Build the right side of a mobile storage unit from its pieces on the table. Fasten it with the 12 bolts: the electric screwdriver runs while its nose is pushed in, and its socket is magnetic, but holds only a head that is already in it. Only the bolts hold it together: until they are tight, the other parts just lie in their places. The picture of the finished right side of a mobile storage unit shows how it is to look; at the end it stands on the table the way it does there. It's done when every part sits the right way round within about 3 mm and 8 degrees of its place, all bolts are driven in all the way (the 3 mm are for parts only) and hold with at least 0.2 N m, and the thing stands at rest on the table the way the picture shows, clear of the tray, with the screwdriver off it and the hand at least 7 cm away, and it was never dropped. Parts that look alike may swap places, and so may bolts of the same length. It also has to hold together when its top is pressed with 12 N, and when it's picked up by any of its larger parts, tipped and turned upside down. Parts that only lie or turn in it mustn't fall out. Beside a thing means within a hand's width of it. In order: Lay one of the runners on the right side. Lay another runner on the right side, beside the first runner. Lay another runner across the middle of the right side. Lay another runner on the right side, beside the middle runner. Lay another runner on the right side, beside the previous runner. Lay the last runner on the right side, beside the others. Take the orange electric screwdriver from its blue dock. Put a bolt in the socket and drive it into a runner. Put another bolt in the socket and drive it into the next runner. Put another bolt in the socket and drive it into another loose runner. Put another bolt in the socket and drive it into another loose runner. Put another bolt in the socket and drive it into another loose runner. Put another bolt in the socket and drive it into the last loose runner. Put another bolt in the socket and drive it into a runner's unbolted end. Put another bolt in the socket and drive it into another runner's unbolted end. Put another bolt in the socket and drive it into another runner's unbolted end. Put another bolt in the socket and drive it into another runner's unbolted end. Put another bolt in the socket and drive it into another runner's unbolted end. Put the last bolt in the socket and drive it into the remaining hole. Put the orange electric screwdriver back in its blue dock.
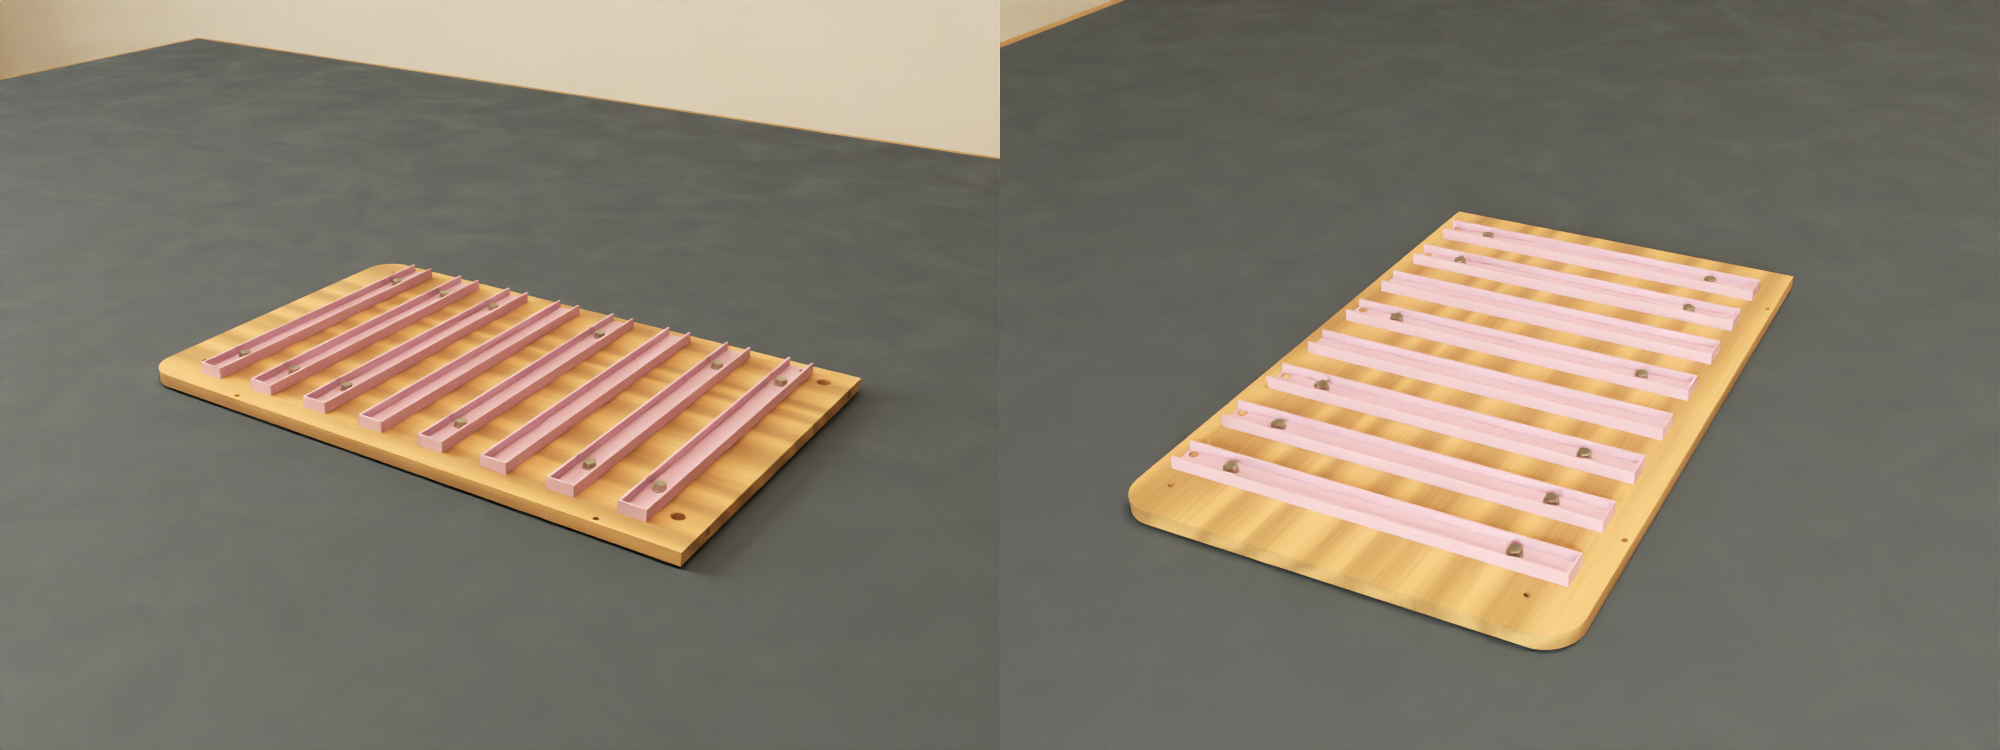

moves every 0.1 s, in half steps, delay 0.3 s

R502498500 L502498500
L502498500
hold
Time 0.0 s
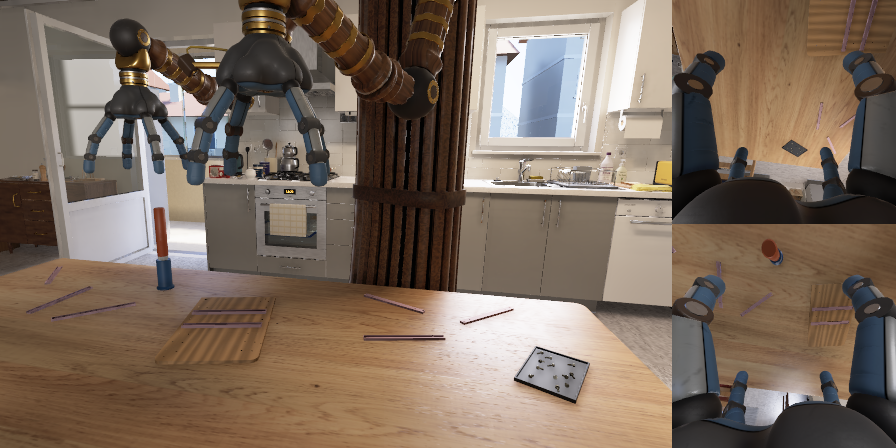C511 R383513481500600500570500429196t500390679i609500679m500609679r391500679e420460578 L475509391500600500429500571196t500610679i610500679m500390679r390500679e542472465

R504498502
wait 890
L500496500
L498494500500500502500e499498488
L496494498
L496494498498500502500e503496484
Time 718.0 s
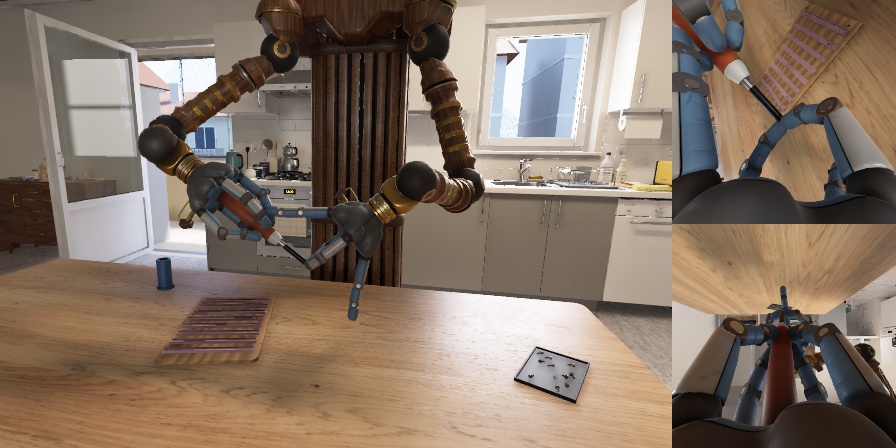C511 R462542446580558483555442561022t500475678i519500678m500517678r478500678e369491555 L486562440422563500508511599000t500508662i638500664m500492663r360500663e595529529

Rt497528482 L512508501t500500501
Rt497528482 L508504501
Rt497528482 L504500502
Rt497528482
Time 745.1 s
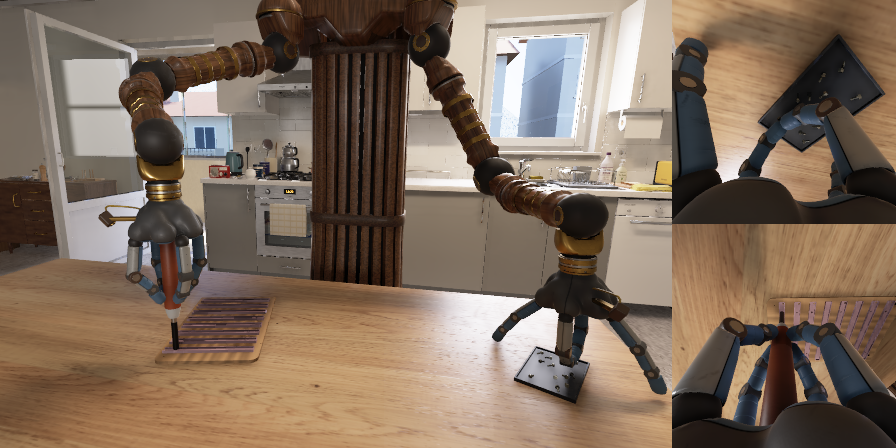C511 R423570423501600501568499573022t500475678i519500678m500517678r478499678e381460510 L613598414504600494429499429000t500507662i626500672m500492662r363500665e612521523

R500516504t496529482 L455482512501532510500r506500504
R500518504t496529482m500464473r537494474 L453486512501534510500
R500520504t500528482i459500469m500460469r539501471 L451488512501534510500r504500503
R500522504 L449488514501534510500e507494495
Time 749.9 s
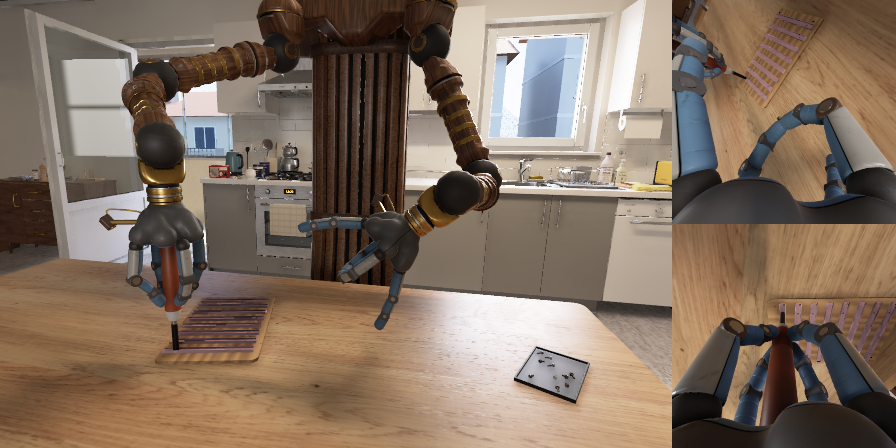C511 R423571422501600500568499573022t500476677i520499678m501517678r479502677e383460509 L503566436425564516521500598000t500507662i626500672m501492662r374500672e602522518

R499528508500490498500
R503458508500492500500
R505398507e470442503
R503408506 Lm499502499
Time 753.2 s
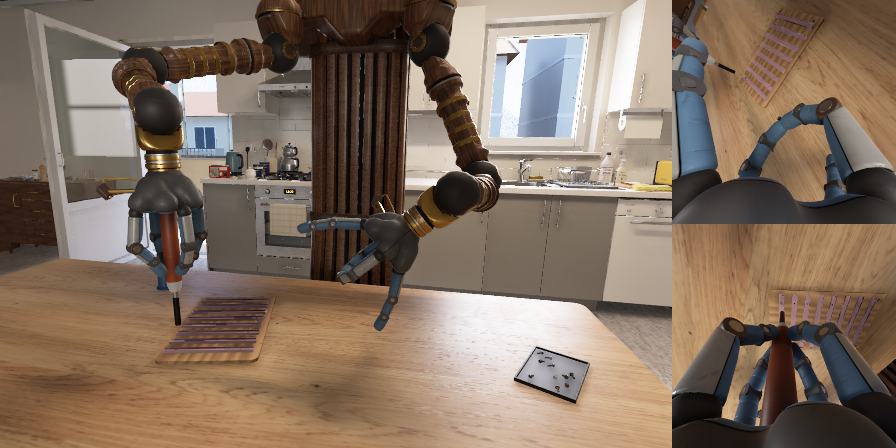C511 R425556424507600500566495575022t500475677i520499678m501517678r479501678e376453512 L503566436425564517521500598000t500507662i626500672m500492662r374500672e602523519

R544482530497512468500
R544480530497512466500 L502500502502504500500
R544478530497512466500 L502500502506508499500
R544478528497510466500 L500500500512514497500
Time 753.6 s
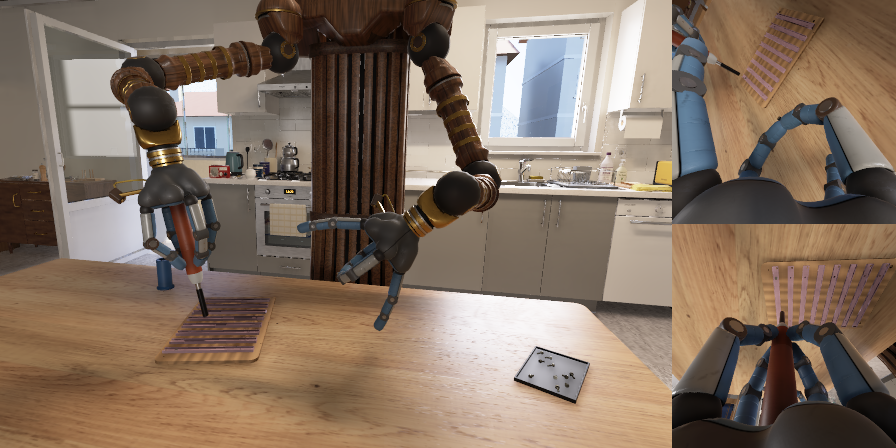C511 R435553430529596496569482570022t500475677i520499678m501517678r479501678e370458522 L503566436425564517522500598000t500507662i626500672m500492662r374500672e602523519

R546480530497510466500e492550547 L498498498516518497500
R546482530499510464500 L498498500518522496500
R546482530501510464500 L494498501516522495500
R546482530501510464500e508558545 L484498503512516497500
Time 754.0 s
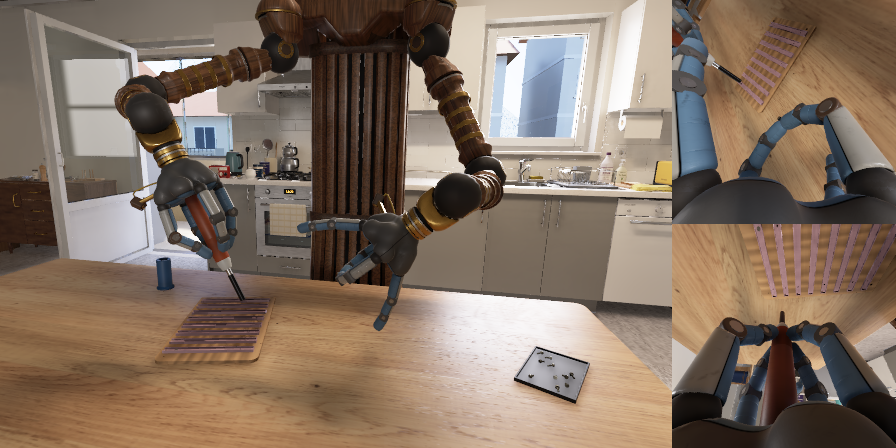C511 R444549435549587491569467565022t500475677i520499678m501517678r479501678e365468534 L503566436428563529531491595000t500507662i626500672m500492662r374500672e602517508

R548482530501510466500 L478496504510510497500
R546484530501508468500m500461469 L469498509504506498500
R542484528501506470500 L463500511500502500500
R530488521500506478500 L467500509e483492484
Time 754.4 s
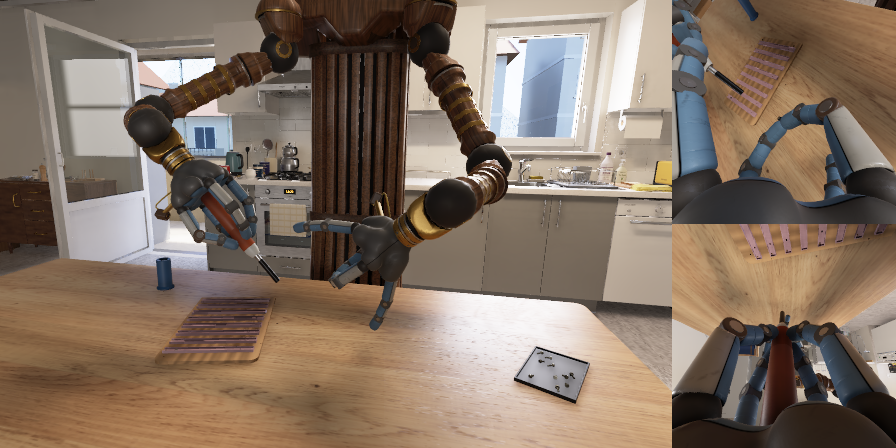C511 R455545441570571487562449560022t500475677i520499678m501517678r479501678e366481546 L500566436435561545543480588000t500507662i626500672m500492662r374500672e597510496

R519490514499504486500 L479500506
R509494507 L492500503
hold
R502498502
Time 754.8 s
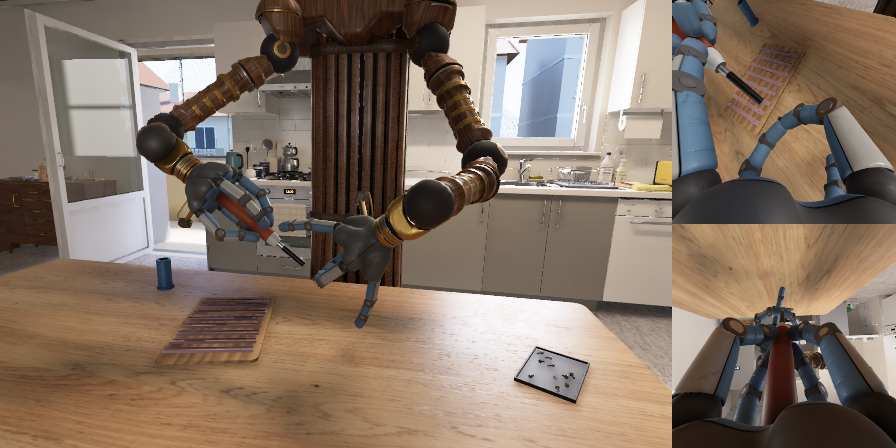C511 R462542446580558484555439557022t500475677i520499678m501517678r479501678e369491554 L492566438435561546544480588000t500507662i626500672m500492662r374500672e594509493

hold
hold
hold
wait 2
Lm501502498
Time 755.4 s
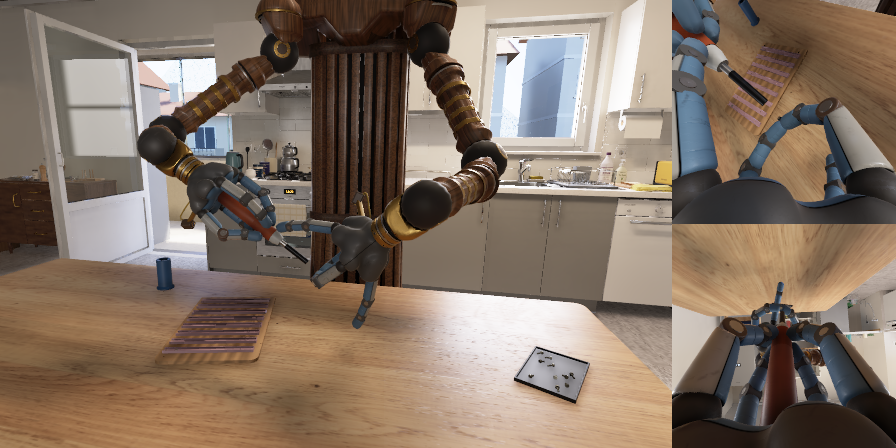C511 R462542446581557484555439557022t500475677i520499678m501517678r479501678e369491554 L492566438435561546543480588000t500507662i626500672m500492662r374500672e593509494

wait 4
Lt500498499
hold
hold
Lm500503498
hold
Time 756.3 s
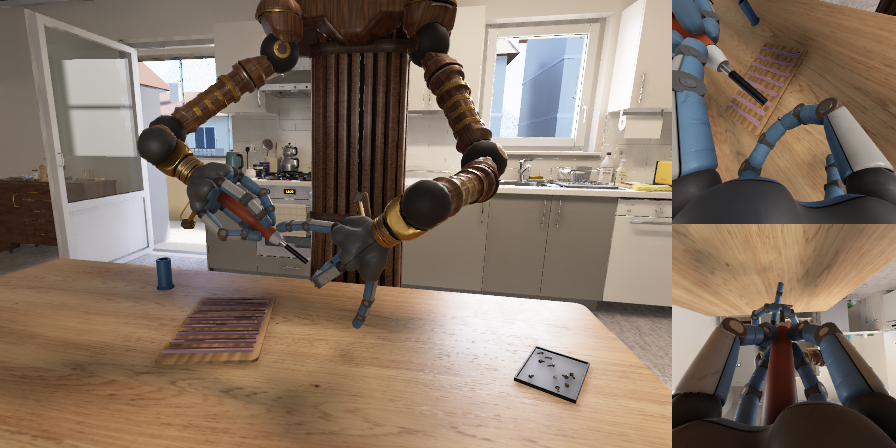C511 R462542446581557484555439557022t500475677i520499678m501517678r479501678e369491554 L492566438435561546543480588000t500507662i626500672m501492662r374500672e593509494

hold
hold
hold
hold
hold
hold
hold
hold
hold
hold
Rr539498471
hold
hold
hold
Lm499503498
hold
hold
Rm501461470
Lm500503498
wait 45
Lr499500499
L498494504t500499499i502500499m500502499r498500498
L493490505502502500500i504500497m500501499r495500497
L487486509i506500496r493500496
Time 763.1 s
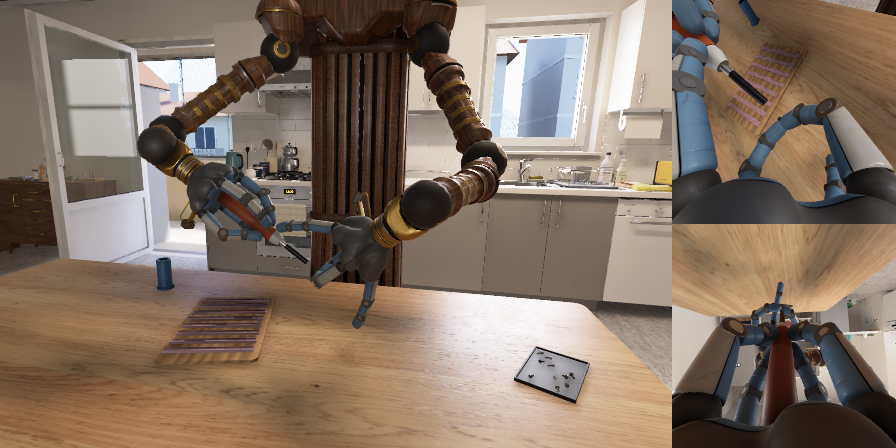C511 R462542446581557484555439557022t500475677i520499678m501517678r479501678e369491554 L492567438435561546543480588000t500507662i626500672m500492662r374500672e593509494

L483482511502502500500t500500499i507500495r493500496
L485484511i507500496m500501500r494500496
Rr539497471 L491488507500502500500t500501500i506500496r495500496
L496492504i505500497r496500497
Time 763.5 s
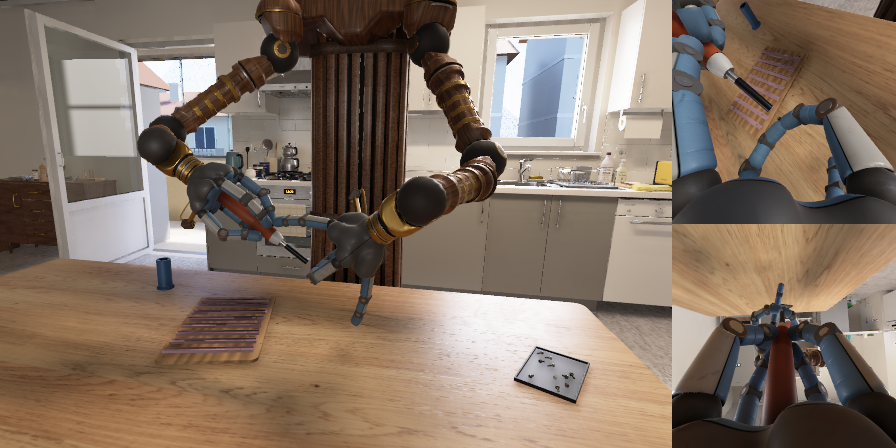C511 R462542446581557484555439557022t500475677i520499678m501517678r479501678e369491554 L489564439436560548544478587000t500507662i632500668m500492662r367500668e592509493

L498494502t500499500i503500498m500499500r496500497
L498496504t500499500i503500498m499500500
L497496506
L498494504i501500499r498500499
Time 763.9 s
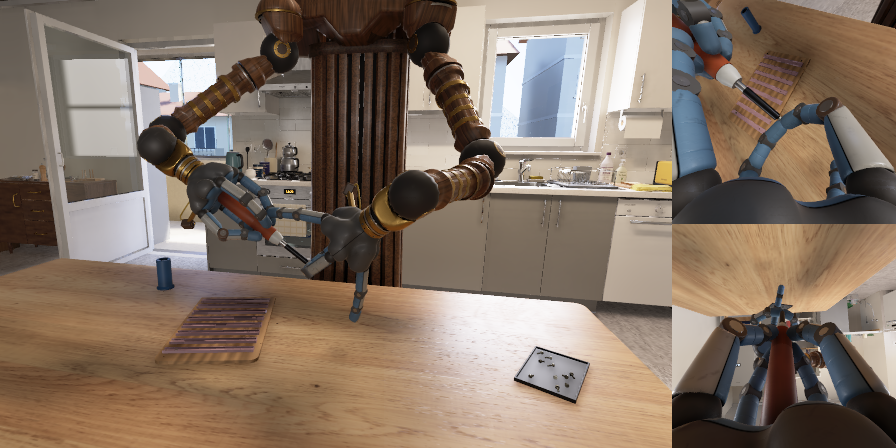C511 R462542446581557484555439557022t500475677i520499678m501517678r479501678e369491554 L487562440436560548545478587000t500508662i639500664m500492662r362500664e592509492

L498494502i502500498m501500500
Lr499500499
Li501500499m501501499r498500498
L500496504
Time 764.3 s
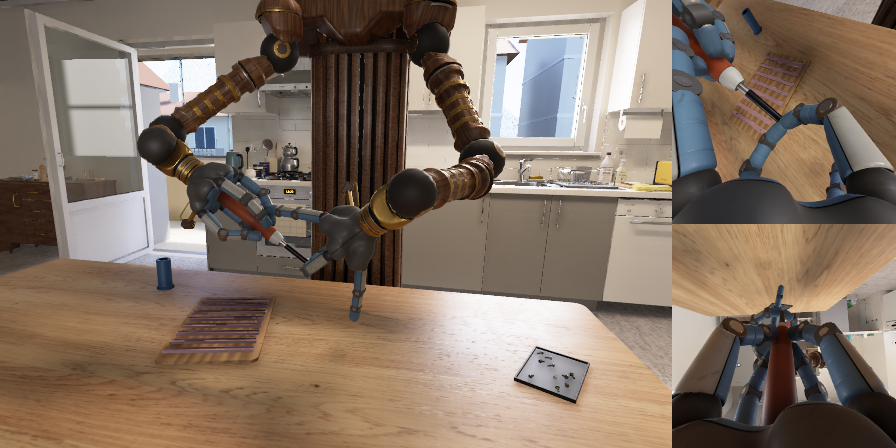C511 R462542446580557484555439557022t500475677i520499678m501517678r479501677e369491554 L487561440436560548545478586000t500507662i641500662m499491663r359500662e591508492

Lr500500499
Lr501500501
hold
hold
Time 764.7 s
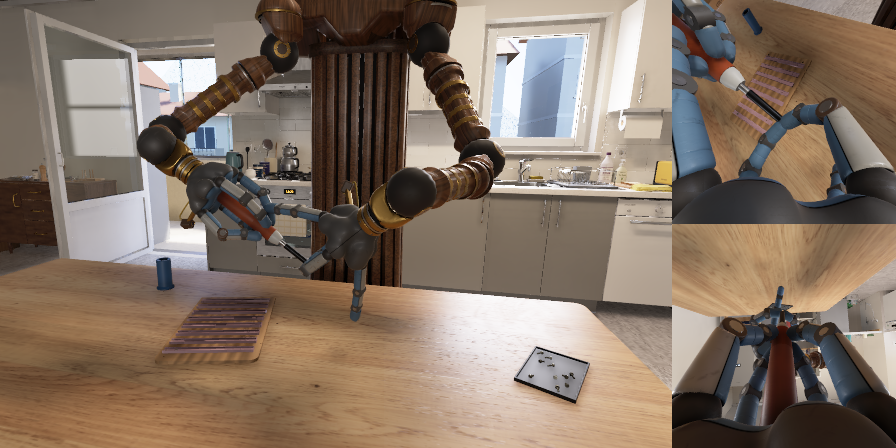C511 R462542446580557484555439557022t500475677i520499678m501517678r479501677e369491554 L487561440436560548545478587000t500507662i642500661m499491663r358500661e591509492

hold
L504500502
L508504503
L512508501m500501499
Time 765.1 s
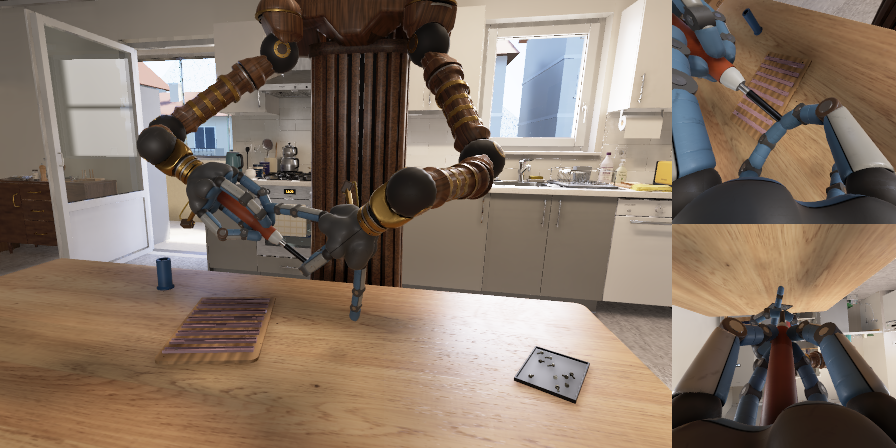C511 R462542446580557484555439557022t500475677i520499678m501517678r479501677e369491554 L486561440436560548545478587000t500507662i642500661m499491663r359500662e591509492

L514508501
L514506501
L512508499
hold
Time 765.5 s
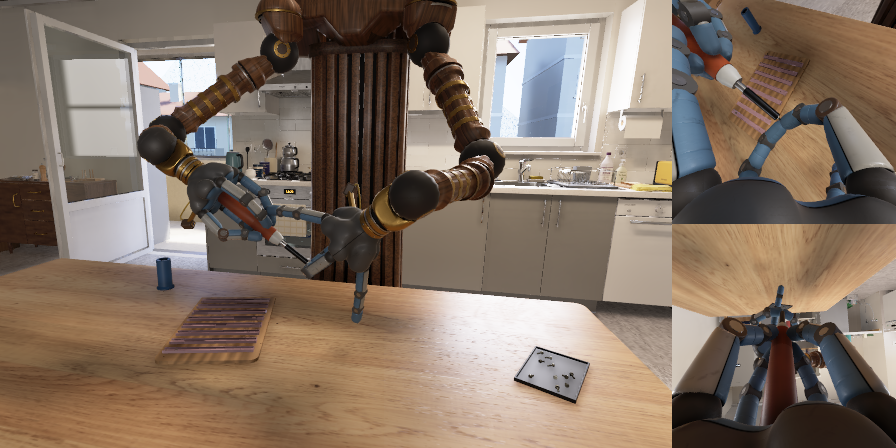C511 R462542446580557484555439557022t500475677i520499678m501517678r479501678e369491554 L488563440436560548545478587000t500507662i642500661m500492662r359500662e592509493

hold
hold
hold
hold
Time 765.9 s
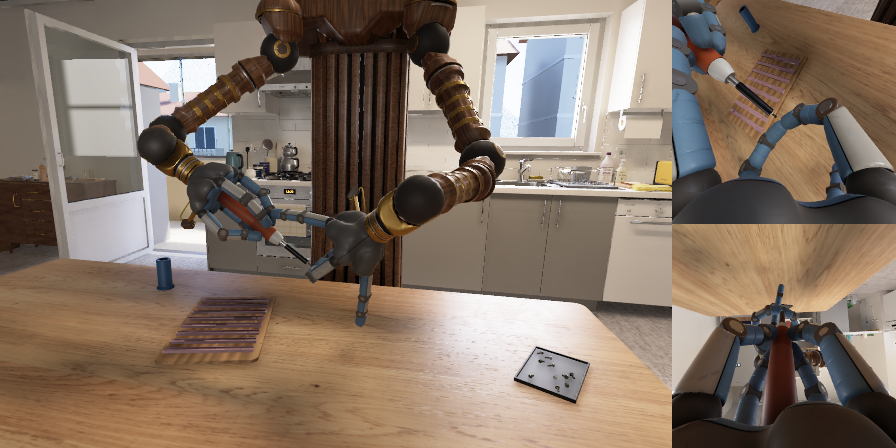C511 R462542446581557484555439557022t500475677i520499678m501517678r479501678e369491554 L490564440436560548545478586000t500507662i641500661m500492662r359500662e592509493

hold
hold
hold
hold
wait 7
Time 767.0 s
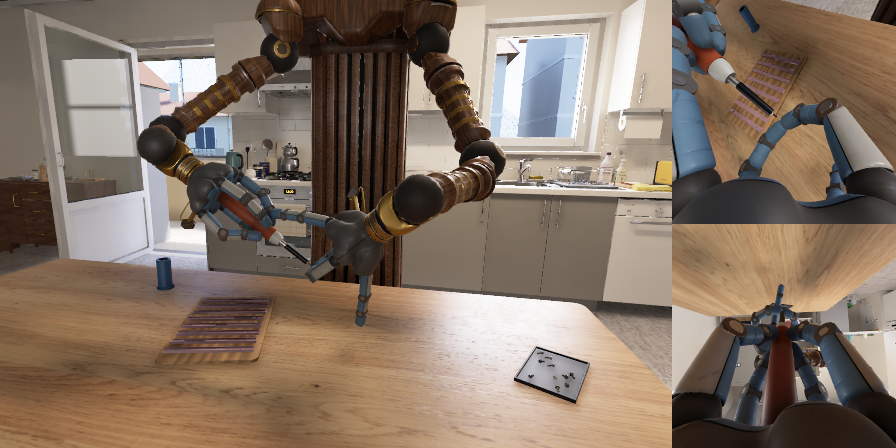C511 R462542446581557484555439557022t500475677i520499678m501517678r479501678e369491554 L490564440436560548545478587000t500507662i641500661m500492662r359500662e592509493

hold
hold
hold
hold
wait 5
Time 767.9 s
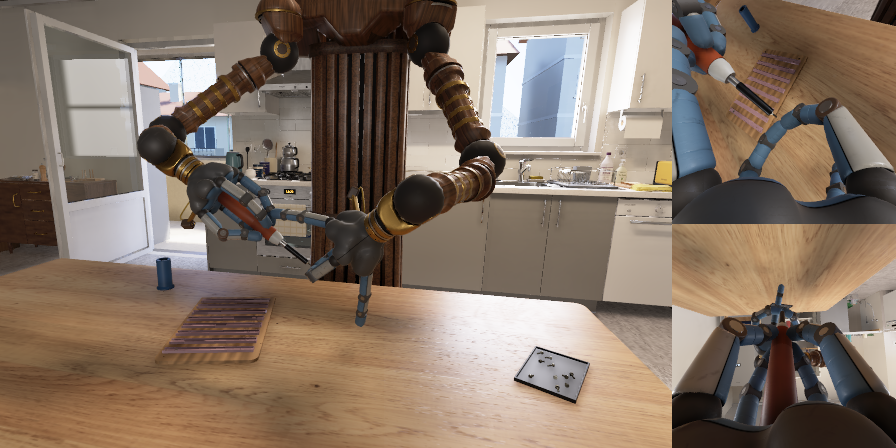C511 R462542446581557484555439557022t500475677i520499678m501517678r479501678e369491554 L490564440436560548545478587000t500507662i641500661m500492662r359500662e592509493

hold
hold
hold
hold
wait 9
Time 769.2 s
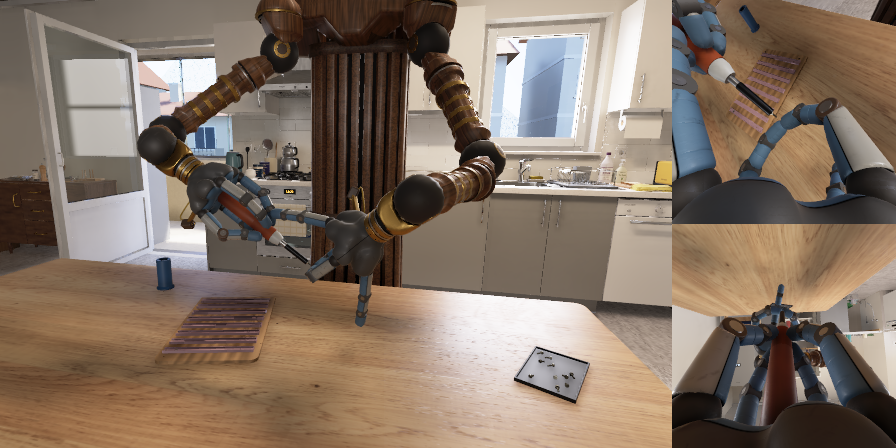C511 R462542446581557484555439557022t500475677i520499678m501517678r479501678e369491554 L490564440436560548545478587000t500507662i641500661m500492662r359500662e592509493

hold
hold
Lt500501500i501500499m500499500r499500499
Lt500504500i503500497m500498500r497500497
Lt500505501i504500496m500496501r495500496
Li504500497
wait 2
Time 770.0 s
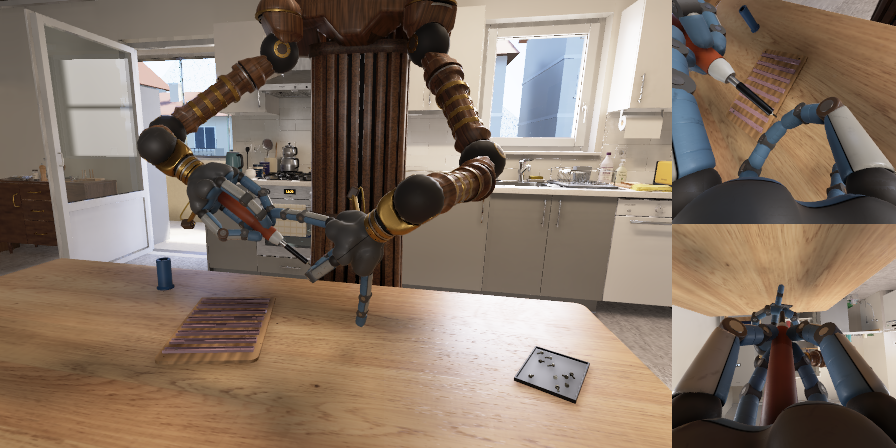C511 R462542446581557484555439557022t500475677i520499678m501517678r479501678e369491554 L490564440436560548545478587001t500510662i644500659m500490662r356500660e592509493

hold
hold
hold
hold
hold
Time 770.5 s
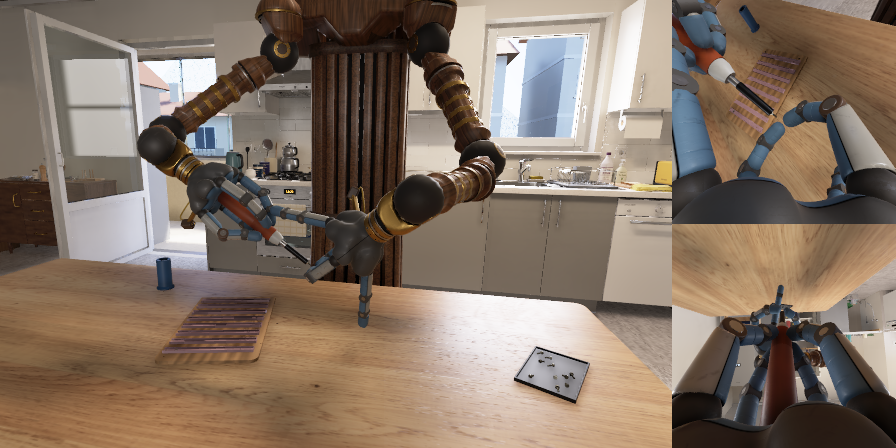C511 R462542446581557484555439557022t500475677i520499678m501517678r479501678e369491554 L490564440436560548545478587005t500512663i646500657m500488663r354500657e592509493

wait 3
R500496502 L504498502
R492492503500500502500 L512498497
R482494502499498506500e489480489 L525498492500498498500
R470504495500496518500 L546502484501496494500
R463514487502494528500 L564508478499494490500
R459518482501494534500 L581514473498488482500e536488499
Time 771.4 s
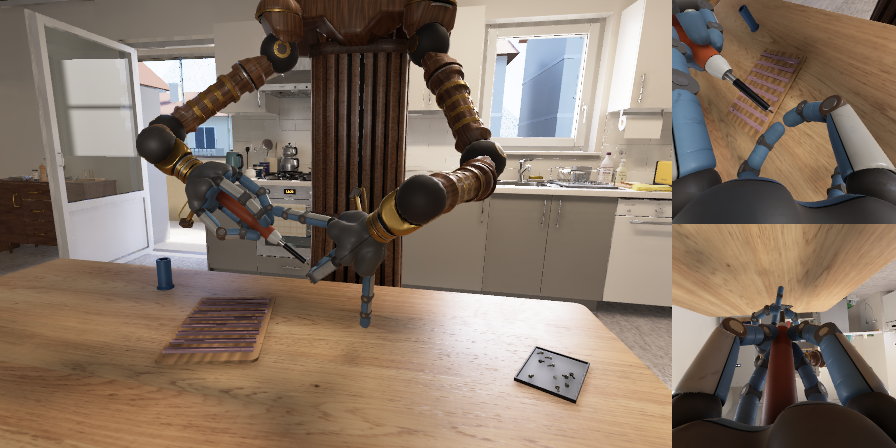C511 R460541446580559485556440557022t500475677i520499678m501517678r479501678e368489554 L492564439436560548544478587005t500512663i646500657m500488663r354500657e593509493

R457520482501494538500 L591520474498484476500
R453518482501492538500 L594524476498482474500
R453518482503492536500e499440440 L594524478498482472500e538488503
R455522482503492536500 L594524476496484472500
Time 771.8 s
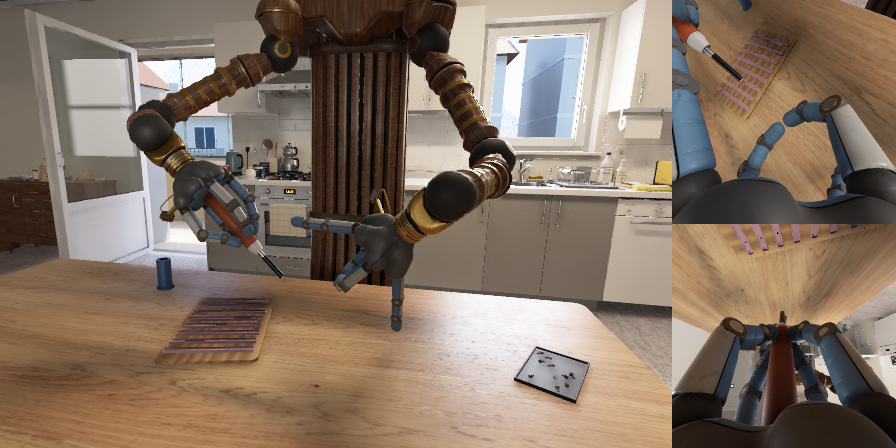C511 R450547442563576488566454560022t500475677i520499678m501517678r479501677e364477545 L509568433441569542533474590005t500512663i646500657m500488663r354500657e601508495

R457522482503492536500 L595524474496484472500
R455520482503492536500 L591524474496482472500e530486499
R455520484503492538500i458502468 L588524476496480474500
R455522484503492538500e528456438 L590522480494480475500
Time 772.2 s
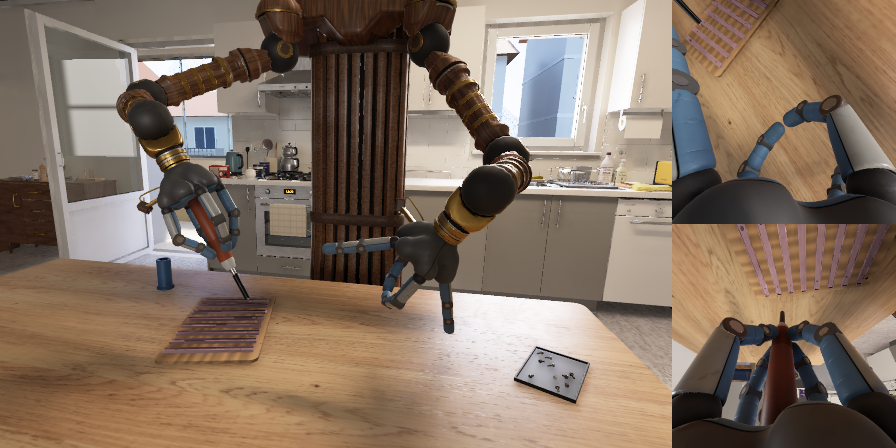C511 R439553437541591494572472563022t500475677i520499678m501517678r479501677e364466533 L531574427451581533515470594005t500512663i646500657m500488663r354500657e610506498

R457524484505490537500 L592520482494482475500
R459524482505492533500 L594522480494480475500e530490505
R465522485504494528500 L594524478492478475500
R480518494501496516500 L590522476492478475500
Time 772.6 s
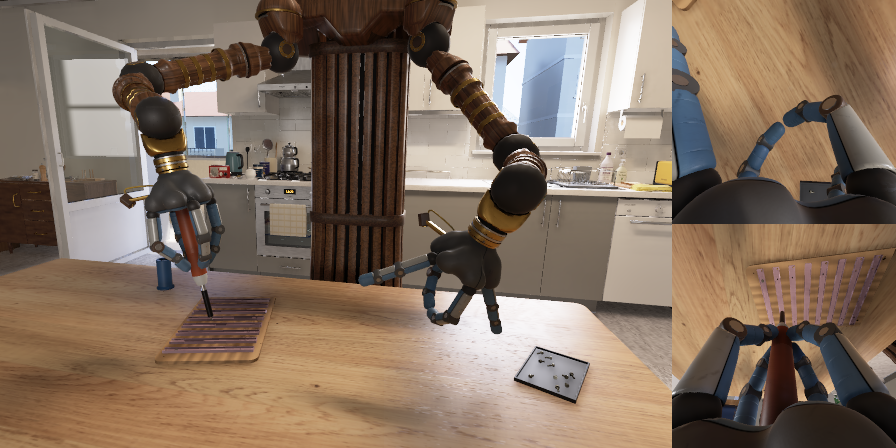C511 R427560433512599499572492569022t500475677i520499678m501517678r479501677e369456521 L554580420465591523492473596005t500512663i646500657m500488663r354500657e617504501

R496514504499498506500 L588522476492478477500
R497508506 L590524478490478477500e518490504
R500500504 L592524476488478477500
L593524474490478477500
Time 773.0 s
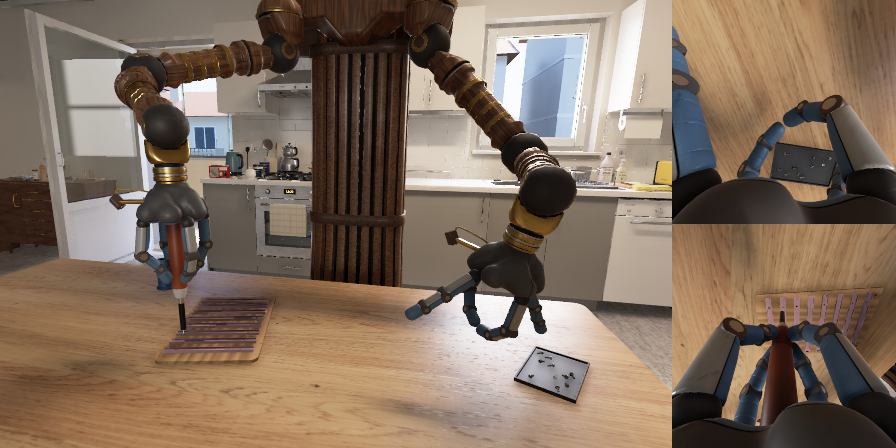C511 R423564431502600500571499570022t500475677i520499678m501517678r479501677e373456516 L573586415476596514474480594005t500512663i646500657m500488663r354500657e623504504

L588524478490480479500
Ri458501468 L574520482492482481500e508492499
L555514487493486485500
L537508491495492490500
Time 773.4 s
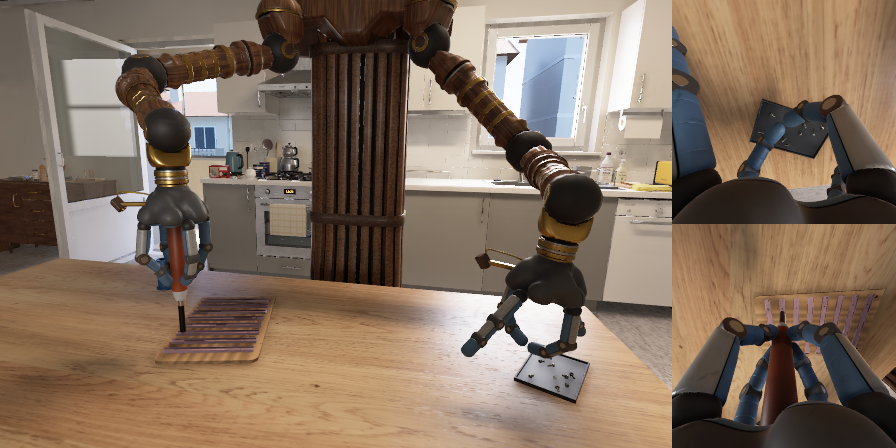C511 R423564431501600500571499570022t500475677i520499678m501517678r479501677e374456516 L596593409493600504454493589005t500512663i646500657m500488663r354500657e627503506

L520504496495496493500
L508500501
hold
hold
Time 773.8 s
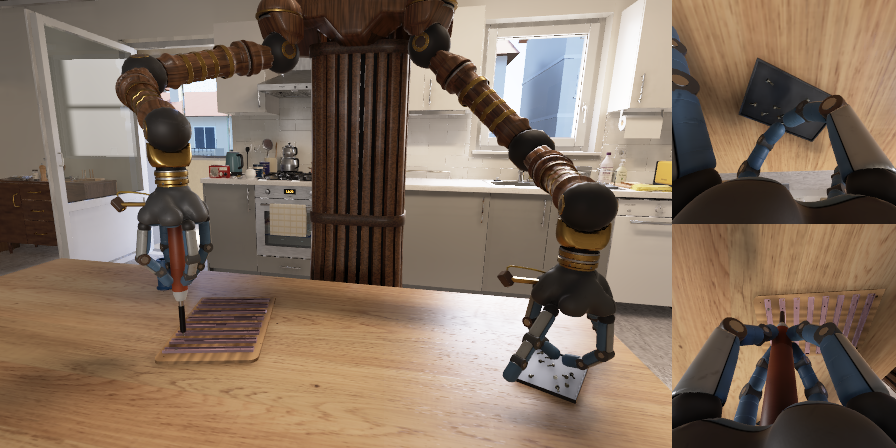C511 R423564431501600500571499570022t500475677i520499678m501517678r479501677e374456516 L604595406499600500449499586005t500512663i646500657m500488663r354500657e628502506

hold
hold
L500498502500498500500
hold
hold
